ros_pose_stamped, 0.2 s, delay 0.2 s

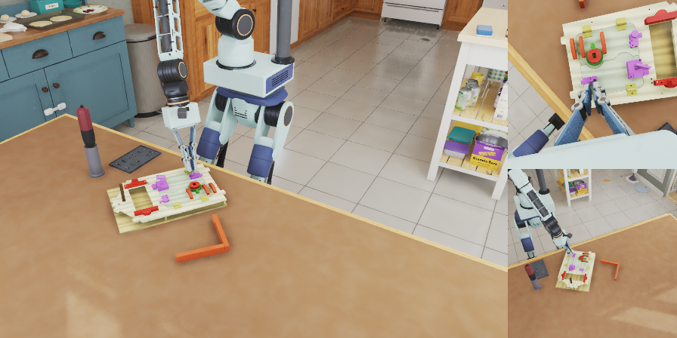R 486 144 57, 17 29 -94, 89 -46 2, 6. Base. Camera 1338 923 773, -71 -46 -54, -54 84 0
pose: {position: {x: 0.4859, y: 0.1437, z: 0.0569}, orientation: {x: -0.842, y: -0.513, z: -0.147, w: 0.081}}
gripper: {position: 0.0061}
base: {forward: 0.0000, left: 0.0000, turn_left: 0.000}

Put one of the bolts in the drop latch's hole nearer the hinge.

pose: {position: {x: 0.4859, y: 0.1437, z: 0.0534}, orientation: {x: -0.842, y: -0.513, z: -0.147, w: 0.080}}
gripper: {position: 0.0037}
base: {forward: 0.0000, left: 0.0001, turn_left: 0.000}
